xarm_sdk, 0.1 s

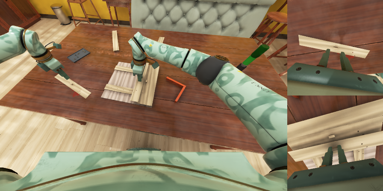R 556 21 52, -1 1 -100, -98 22 1, 17. L 551 460 77, 0 0 -100, -54 -84 0, 34. Base. Head 0 60. Camera 174 0 501, 50 0 -87, 0 -100 0
right.set_servo_cartesian([556.5, 20.6, 51.6, 179.5, 0.2, -102.5])
right.set_gripper_position(130)
left.set_servo_cartesian([550.8, 460.4, 77.3, 180.0, -0.2, -32.5])
left.set_gripper_position(259)
base.move(0.0, 0.0, 0.0)
head.move(0.1, 59.9)

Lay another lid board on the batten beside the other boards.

right.set_servo_cartesian([557.8, 23.9, 42.7, 180.2, 2.0, -102.5])
right.set_gripper_position(76)
left.set_servo_cartesian([550.6, 460.2, 77.4, 180.0, -0.2, -32.4])
base.move(0.0, 0.1, 0.0)
